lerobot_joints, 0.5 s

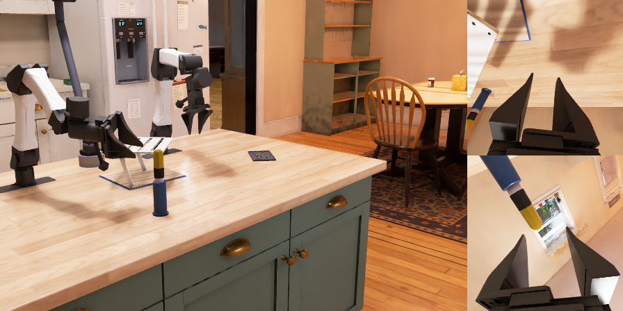R joints 3 10 120 -33 58 13, 554 -176 186, 82 57 -10, -53 80 28, 62. L joints 15 11 83 70 87 -5, 388 205 160, 25 -12 -96, 36 93 -2, 36. Camera 1772 -1031 548, -67 70 -25, 72 69 0
{"right_j1.pos": 3.0, "right_j2.pos": 10.1, "right_j3.pos": 119.7, "right_j4.pos": -33.0, "right_j5.pos": 58.2, "right_j6.pos": 12.9, "right_grip.pos": 83, "left_j1.pos": 15.5, "left_j2.pos": 10.7, "left_j3.pos": 83.3, "left_j4.pos": 70.4, "left_j5.pos": 87.2, "left_j6.pos": -5.3, "left_grip.pos": 48}

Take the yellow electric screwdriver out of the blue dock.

{"right_j1.pos": 3.2, "right_j2.pos": 18.4, "right_j3.pos": 114.3, "right_j4.pos": -36.4, "right_j5.pos": 58.6, "right_j6.pos": -2.9, "right_grip.pos": 83, "left_j1.pos": -1.2, "left_j2.pos": 15.6, "left_j3.pos": 84.3, "left_j4.pos": 68.5, "left_j5.pos": 89.3, "left_j6.pos": 3.8, "left_grip.pos": 14}
